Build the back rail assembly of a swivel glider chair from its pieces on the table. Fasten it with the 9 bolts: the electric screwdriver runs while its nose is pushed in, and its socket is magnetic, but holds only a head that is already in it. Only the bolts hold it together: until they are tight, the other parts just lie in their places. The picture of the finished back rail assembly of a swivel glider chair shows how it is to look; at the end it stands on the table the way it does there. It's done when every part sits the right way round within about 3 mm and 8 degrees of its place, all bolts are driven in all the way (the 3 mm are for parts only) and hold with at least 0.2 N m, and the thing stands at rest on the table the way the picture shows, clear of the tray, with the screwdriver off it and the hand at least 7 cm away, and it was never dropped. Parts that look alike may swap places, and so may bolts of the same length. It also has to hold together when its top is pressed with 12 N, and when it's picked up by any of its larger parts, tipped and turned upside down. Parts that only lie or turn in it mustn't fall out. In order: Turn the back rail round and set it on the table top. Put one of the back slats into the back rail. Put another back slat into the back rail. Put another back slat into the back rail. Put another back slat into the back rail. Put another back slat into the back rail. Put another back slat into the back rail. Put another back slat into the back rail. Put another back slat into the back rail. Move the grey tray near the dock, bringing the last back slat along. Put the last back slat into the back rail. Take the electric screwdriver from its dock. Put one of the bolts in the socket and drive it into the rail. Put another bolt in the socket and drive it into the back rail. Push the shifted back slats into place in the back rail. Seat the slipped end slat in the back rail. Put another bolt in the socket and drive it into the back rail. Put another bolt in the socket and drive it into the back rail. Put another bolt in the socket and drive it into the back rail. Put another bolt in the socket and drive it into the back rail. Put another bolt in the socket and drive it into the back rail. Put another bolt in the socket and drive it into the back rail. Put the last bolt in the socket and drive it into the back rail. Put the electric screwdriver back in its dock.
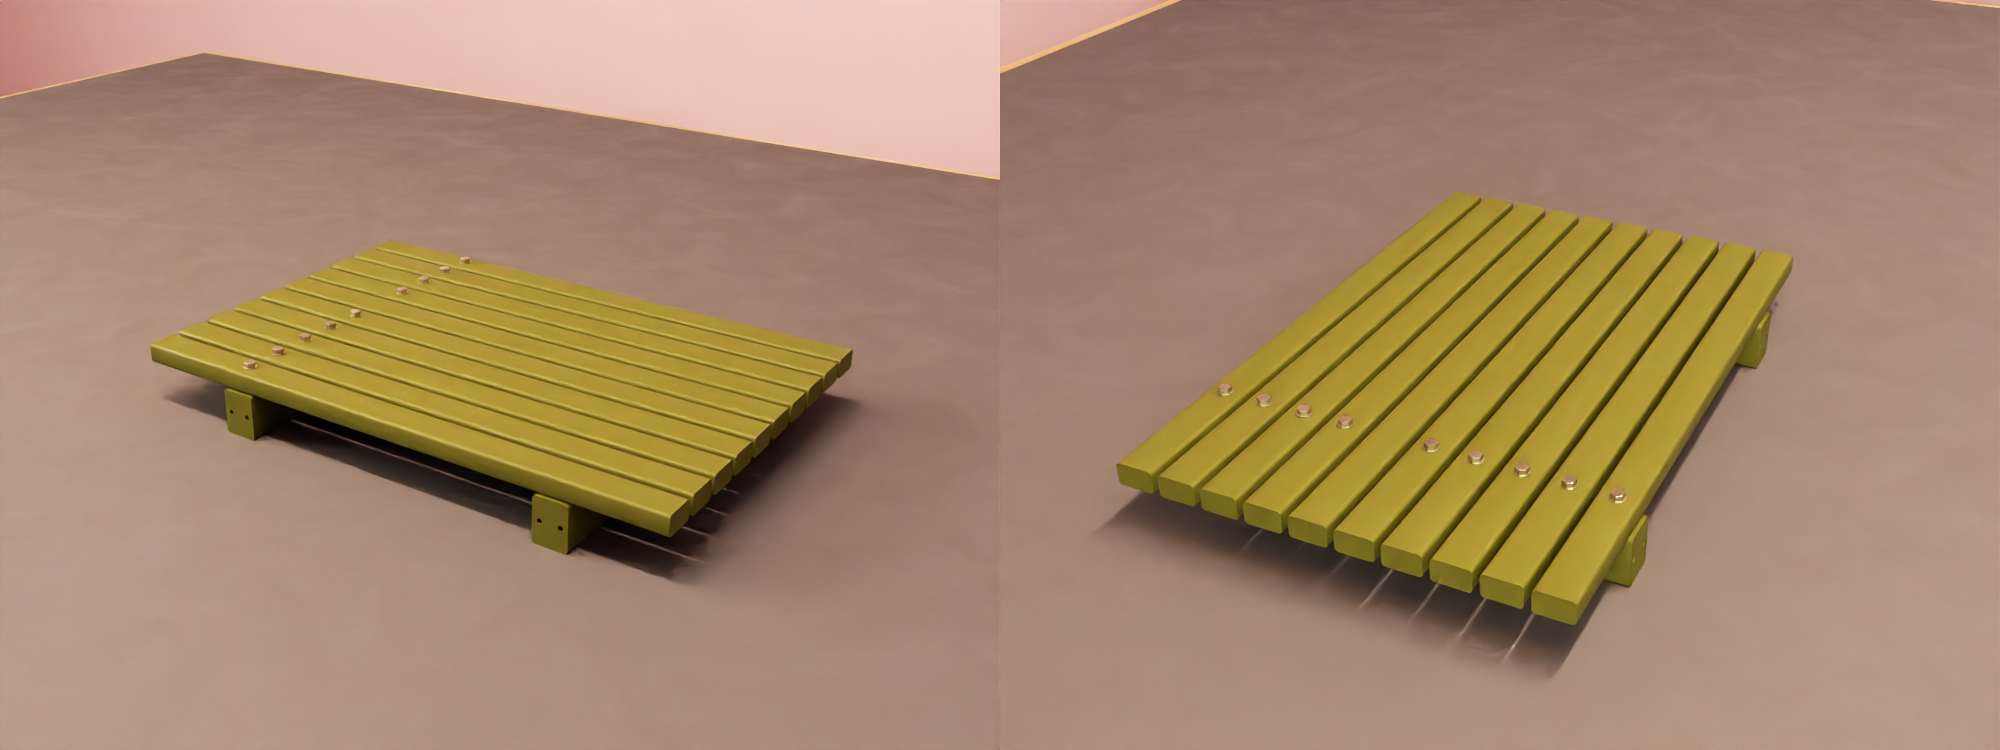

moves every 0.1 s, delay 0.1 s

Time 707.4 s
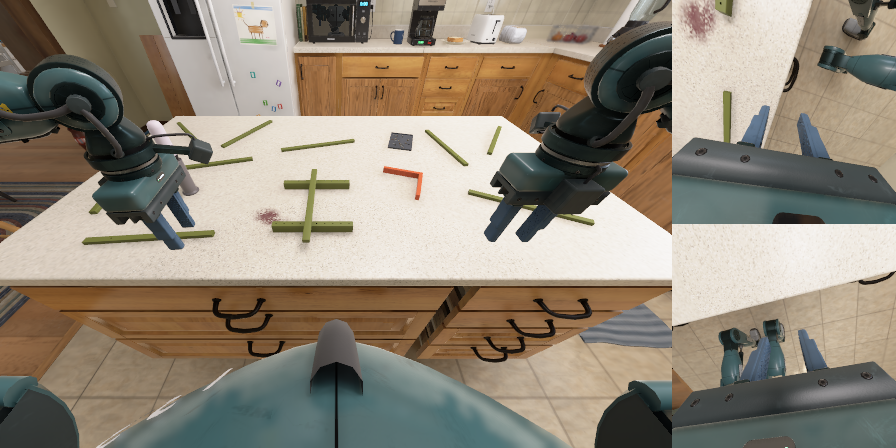C545 R568568310500600501600500499040e629524266 L436574317500600500509500400040e377520269 E500545

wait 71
L499500500
L491503503
L480506506
L469509510
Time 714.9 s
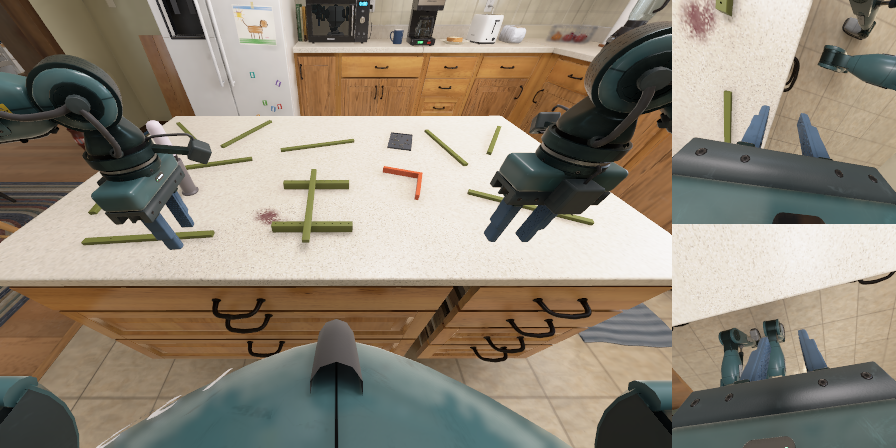C545 R568568310500600501600500499040e628524266 L435575317500600500509500400040e377520269 E500545

L460511514
L456513515
L455514514
L455514513
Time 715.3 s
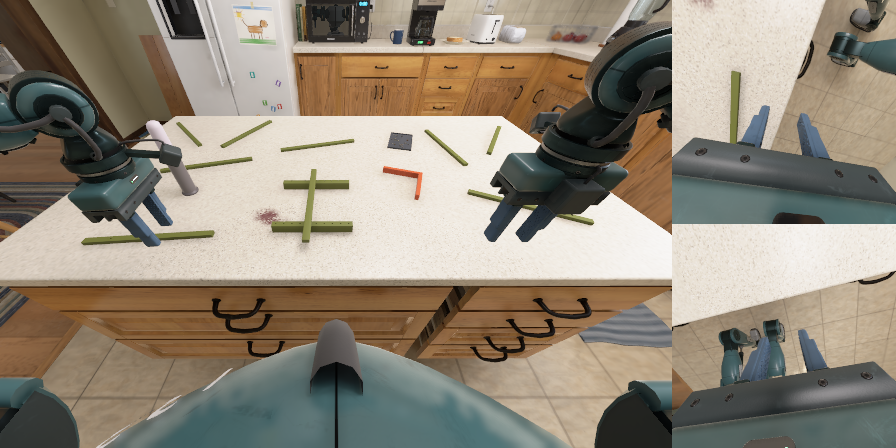C545 R568568310500600501600500499040e629524266 L416580323500600500509500400040e372528261 E500545

L455514513e496507490
L455514513
L454512514
L454513512
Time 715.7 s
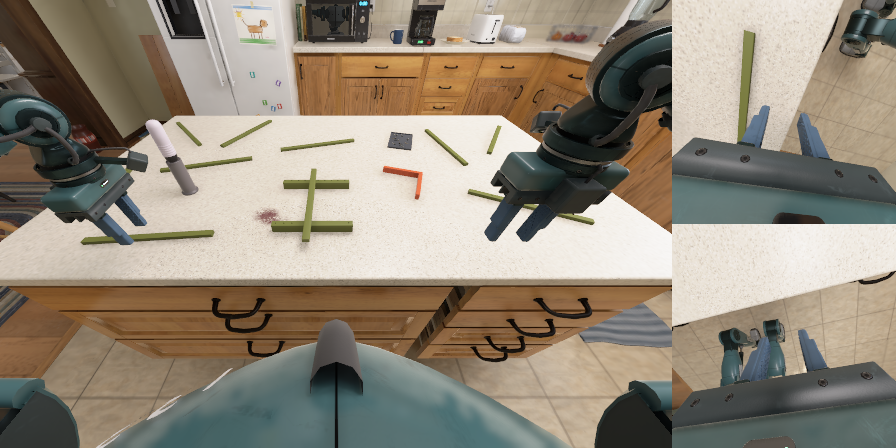C545 R568567310500600501600500499040e629523266 L397586329500600500509500400040e371531258 E500545

L454513511
L454513512
L454513514e503498509
L455513514
